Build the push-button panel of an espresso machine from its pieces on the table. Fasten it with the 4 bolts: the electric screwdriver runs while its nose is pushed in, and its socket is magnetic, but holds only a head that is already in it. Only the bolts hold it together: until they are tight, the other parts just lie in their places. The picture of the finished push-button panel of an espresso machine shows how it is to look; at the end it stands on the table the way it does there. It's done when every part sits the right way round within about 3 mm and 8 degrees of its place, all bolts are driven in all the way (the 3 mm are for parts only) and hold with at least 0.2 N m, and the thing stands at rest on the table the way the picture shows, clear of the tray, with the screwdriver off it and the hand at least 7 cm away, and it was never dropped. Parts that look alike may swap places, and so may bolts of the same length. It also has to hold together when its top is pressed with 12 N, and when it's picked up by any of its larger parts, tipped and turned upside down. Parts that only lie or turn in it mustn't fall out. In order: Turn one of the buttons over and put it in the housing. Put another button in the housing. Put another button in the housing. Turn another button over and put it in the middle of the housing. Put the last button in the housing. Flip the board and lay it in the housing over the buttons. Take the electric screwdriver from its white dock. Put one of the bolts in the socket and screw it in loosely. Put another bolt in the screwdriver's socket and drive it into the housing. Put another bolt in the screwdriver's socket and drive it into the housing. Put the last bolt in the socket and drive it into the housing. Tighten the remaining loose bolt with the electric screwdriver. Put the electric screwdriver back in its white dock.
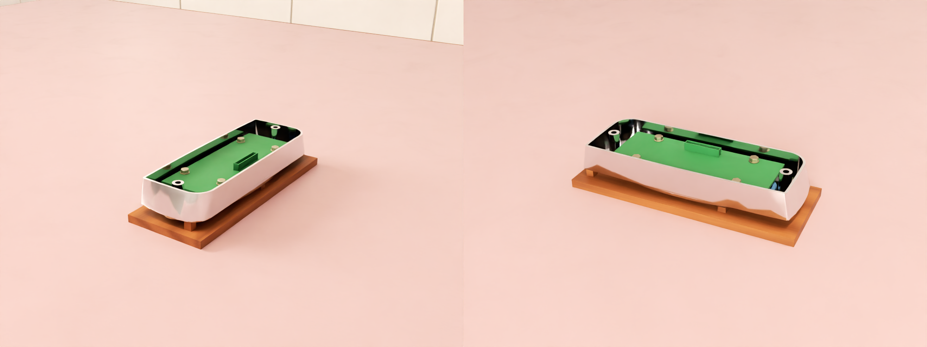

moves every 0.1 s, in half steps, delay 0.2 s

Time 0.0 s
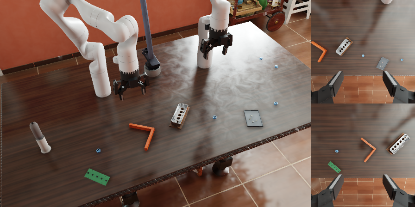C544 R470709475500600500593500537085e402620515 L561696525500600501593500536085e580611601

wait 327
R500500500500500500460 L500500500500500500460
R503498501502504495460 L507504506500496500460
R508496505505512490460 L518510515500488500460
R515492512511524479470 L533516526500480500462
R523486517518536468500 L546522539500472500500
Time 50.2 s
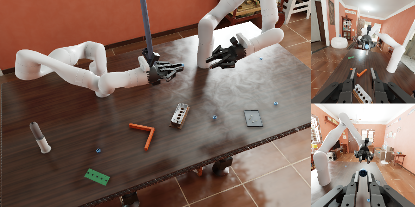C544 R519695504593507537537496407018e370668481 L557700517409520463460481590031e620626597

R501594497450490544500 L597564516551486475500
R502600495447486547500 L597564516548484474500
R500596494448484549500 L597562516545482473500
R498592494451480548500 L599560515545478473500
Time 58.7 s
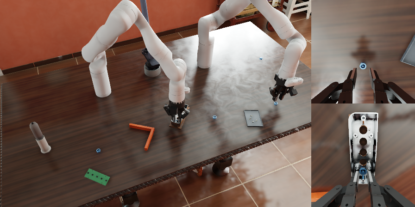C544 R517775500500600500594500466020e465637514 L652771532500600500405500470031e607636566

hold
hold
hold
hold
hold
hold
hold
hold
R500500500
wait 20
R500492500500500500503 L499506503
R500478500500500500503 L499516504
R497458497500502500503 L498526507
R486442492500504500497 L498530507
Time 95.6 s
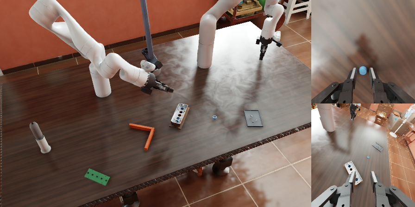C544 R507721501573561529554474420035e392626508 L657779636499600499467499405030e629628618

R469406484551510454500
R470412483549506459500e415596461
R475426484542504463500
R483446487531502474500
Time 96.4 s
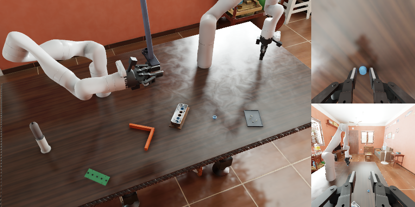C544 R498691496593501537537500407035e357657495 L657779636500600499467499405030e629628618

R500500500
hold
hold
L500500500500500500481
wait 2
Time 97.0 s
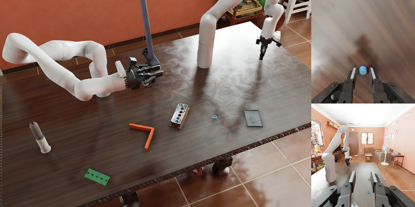C544 R498691496593500537537500407035e357658495 L657779636500600499467499405030e629628618

hold
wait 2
L500500500500500500494
hold
hold
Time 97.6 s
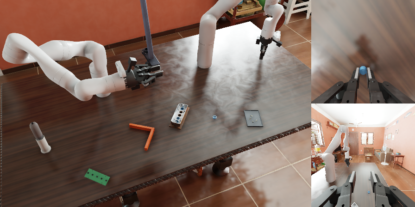C544 R498691496593500537537500407035e357658495 L657779636500600499467499405016e629628618

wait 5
R500500500500500500495
R505500502 L499490498
R513500506 L499476498
R529498515 L496458495500504500500
R544498522 L488446490499508504500
R556498526 L470442470495518510500
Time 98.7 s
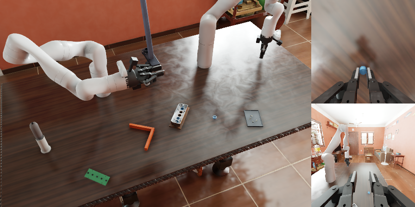C544 R500691497593500537537500407030e358658494 L657775636500600499467499405016e627626617

R562500524 L452448451492528518500
R552498521 L436454434489536523500
R535498515 L428456426486540524500
R517500506e512498493 L427456422481542524500e468486493
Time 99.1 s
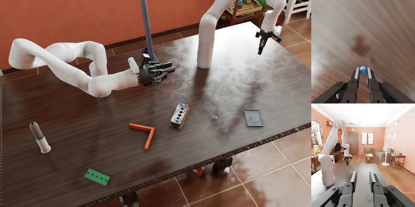C544 R512691502593500538538500407030e365660488 L649764628491600496453492412016e616620615

R508500504 L428454420479542525500
L427452418478542523500
L426452419476542522500
L422454420474540522500
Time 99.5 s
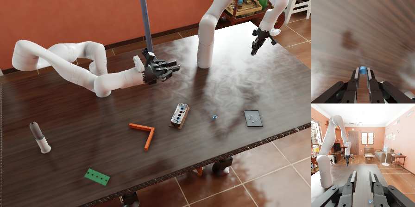C544 R515691503593500537537500407030e369660485 L634754612473596489432473432016e608616614

L421454423471538521500
L423454424469538520500
L425454423467536521500
L425454423466536519500
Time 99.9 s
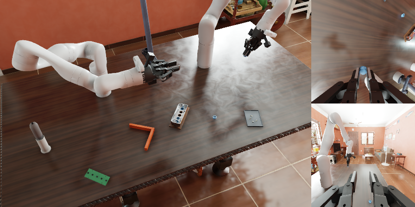C544 R515691503593500537537500407030e368660485 L618744596456588482421453460016e602614614

L426452420464534517500
L426452420462532518500
L428452420462532518500
L428452420459530517500
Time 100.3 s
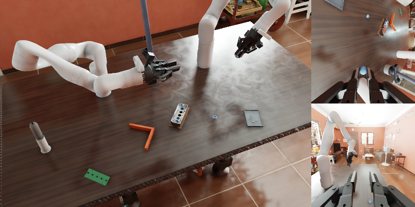C544 R515691503593500537537500407030e368660485 L602734580440577476422438495016e600613614

L427452418459528515500
L428452420456526514500
L427452422456524514500
L428452424454522515500
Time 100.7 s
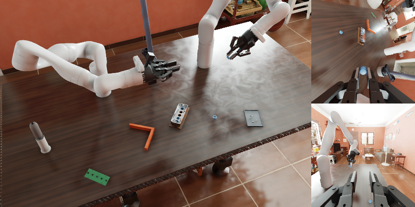C544 R515691503593500537537500407030e368660485 L586723564427562472432433530016e601613612

L425450423454520515500
L424450421454518513500
L426452420452516513500
L429454422452514513500
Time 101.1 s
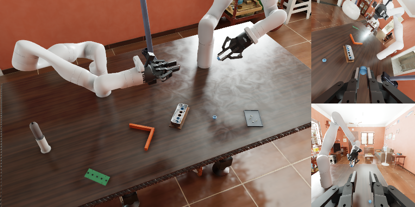C544 R515691503593500537537500407030e368660485 L571713548416545468446442560016e604615609

L429454422451512512500
L426452420449510512500
L426450420449506512500
L427450422451504512500
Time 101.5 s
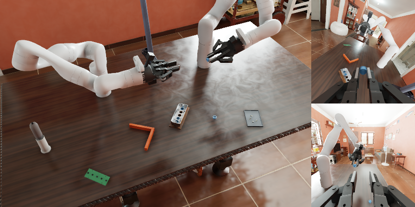C544 R515691503593500537537500407030e368660486 L555703532410526465458463583016e608618603

L430452425452502509500
L434462435458500509500
L436474447470500507500
L446486462482498504500
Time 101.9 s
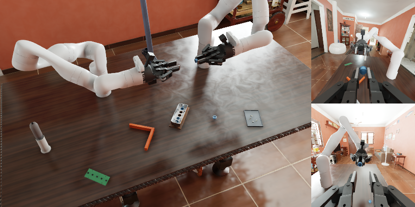C544 R515691503593500537537500407030e368660486 L540693516407506464464491593016e612624593

L459494475
L476500486
hold
hold
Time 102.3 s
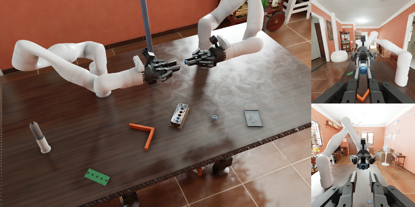C544 R515691503593500537537500407030e368660486 L529690509407500464464501593016e612627585

hold
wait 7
R504500501
R515500505
R526498512
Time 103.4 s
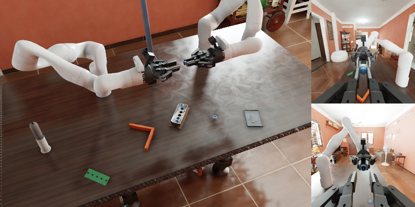C544 R515691503593500537537500407030e368660485 L529690509407500463463500593016e612627584

R531498514
R528498513
R520498508
R510500505
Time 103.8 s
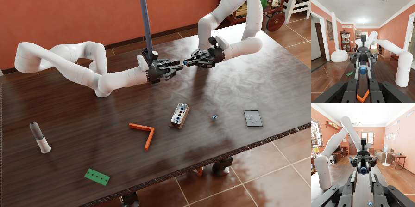C544 R520691505593500537537500407030e372661483 L529690509407500463463500593016e612627584

R503500501
hold
hold
hold
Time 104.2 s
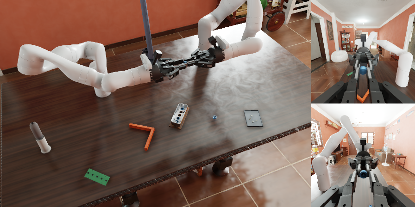C544 R523690506593500537537500407030e374662481 L529690509407500463463500593016e612627584

hold
hold
hold
R501500497
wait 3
R500500500500500500483
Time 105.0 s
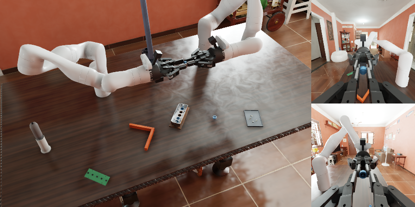C544 R523690506593500537537500407030e374662481 L529690509407500463463500593016e612627584

hold
hold
hold
hold
R500500500500500500493
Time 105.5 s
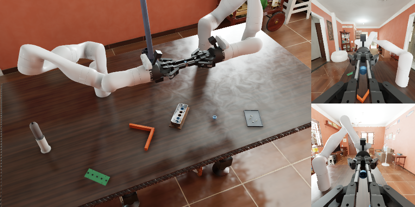C544 R523690506593500537537500407018e374662481 L529690509407500463463500593016e612627584

R500500500500500500504
hold
hold
hold
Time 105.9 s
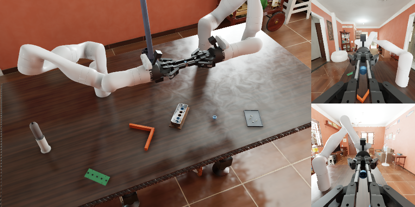C544 R523690506593500537537500407017e374662481 L529690509407500463463500593016e612627584

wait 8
L500500500500500500515
L500500500500500500514
hold
hold
hold
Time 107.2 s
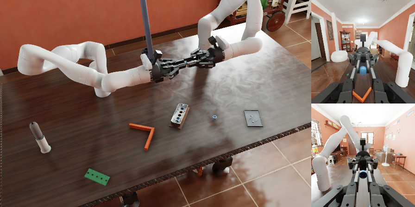C544 R523690506593500537537500407017e374662481 L529690509407500463463500593030e612627584

hold
L505500502
L517500506
L536506512502500499500
L557512522505500496500
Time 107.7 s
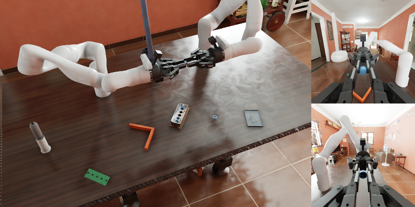C544 R523690506593500537537500407017e374662481 L529690509407500463463500593030e612627584

R495500498 L566528523513500489500
R485502493498500501500 L562550513525500476500
R482516492492500507500 L550570503537498467500e448468510
R490536497480498516500 L539582496545496460500e417464494
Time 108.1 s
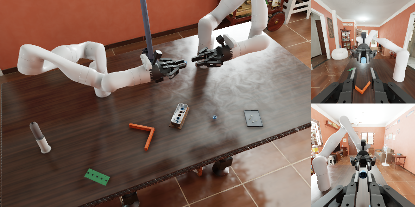C544 R522690506593500537537500407017e374662482 L540693513407505463462498593030e614626589

R499556504469496526500 L530586495546492458500e400466483
R503576509459496534500 L528584494544488456500e398470482
R505586513455494540500 L526582495541486455500e401478481
R505588513454490542500 L526580495539486456500e405484479
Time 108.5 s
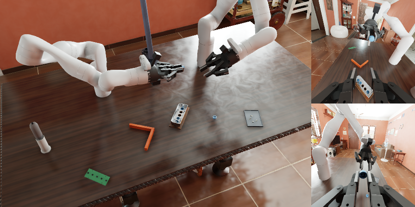C544 R520698505592515537539492408017e376652488 L549710513414539466457481588030e600620589

R504586511454486542500 L526578495537484457500e406492477
R502584510456484542500 L526578495537482455500e408498474
R500582511457484541500 L526574495532480454500e404504471
R499576509460482542500 L524572496529480457500e402512465
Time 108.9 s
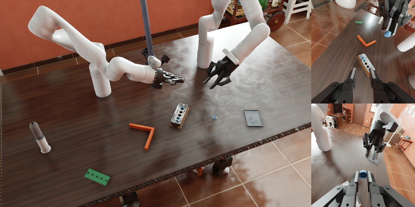C544 R521716507579552532550476417017e394631501 L554727512434571475441472576030e581617583

R502568510465482538500 L521568499526480461500e403518463
R503562508469482537500 L518564498524482461500e401526462
R502564510471482536500 L520560497520482463500e398534459
R502564510471480538500 L518560498519484463500
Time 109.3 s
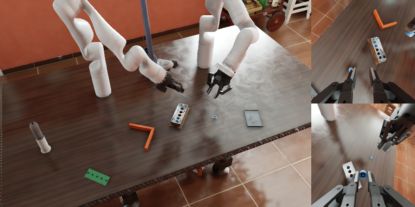C544 R521733509556579524568472432017e417621513 L560743511461591485424477561030e563619576

R500568511473480537500 L518558496516484467500e412544462
R498572511475478541500 L514556497512486470500
R500580511473476544500 L512554498511490477500
R501580508476476541500 L508550497506494483500
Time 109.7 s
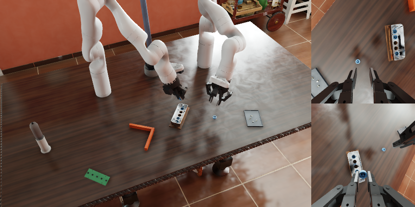C544 R521746511531594513583480448017e439621521 L564755510486599495413490548030e544627568

R498576507484484531500 L506550498505496490500
R497566503492492518500 L503546501502498495500
R498554505496496508500 L502538499
R499536503 L498524501
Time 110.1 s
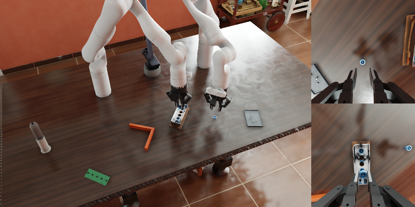C544 R521762512503600501593498463017e462628525 L566766510499600500409499542030e535635561

R501516502 L500512500
R500504500
hold
hold
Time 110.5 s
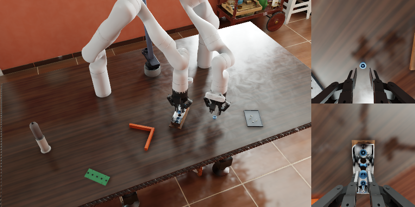C544 R521770512500600499594500465017e468633525 L567772510500600500409499542030e535638558

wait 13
R500502500
R500506500
R501510502
R501510502
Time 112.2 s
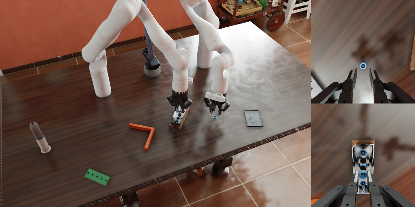C544 R521770512500600500594500465017e468633524 L567772510499600500409499542030e535638558

R501510502
R500512500
R500512500
R500510500
